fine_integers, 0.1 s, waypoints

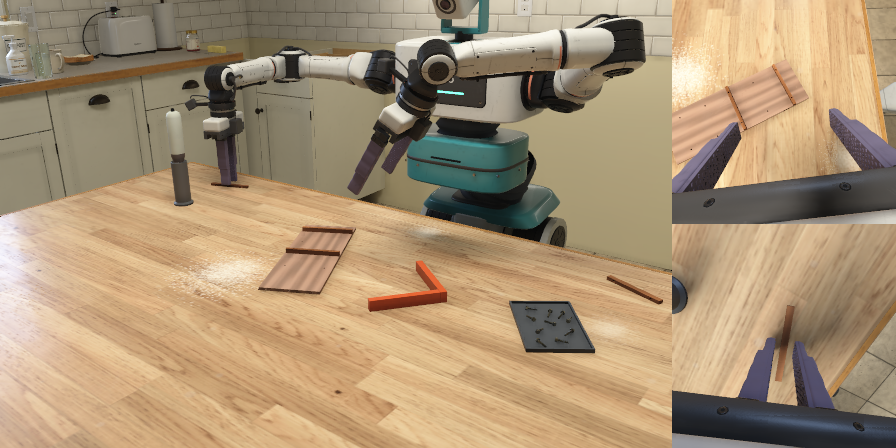R 373 -510 783, 0 0 -100, -94 -35 0, 24. L 484 50 910, 2 -52 -85, -99 -12 5, 117. Base. Camera 1455 799 1275, -71 -62 -35, -65 76 -3
37305,-51044,78266,-25773,17946,16,2387,48358,4993,91014,20294,-17671,5190,11660,0,0,0

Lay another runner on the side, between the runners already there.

37313,-51051,78312,-25782,17958,-3,2387,45041,6780,94086,18201,-17639,6890,12693,42,0,0
